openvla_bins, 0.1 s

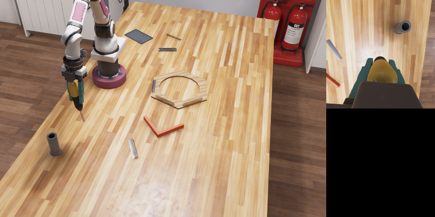R -326 -37 1346, -7 81 58, -94 -24 22, 31. Camera 1107, 2 -75 -66

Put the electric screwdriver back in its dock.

112 131 120 121 125 128 65
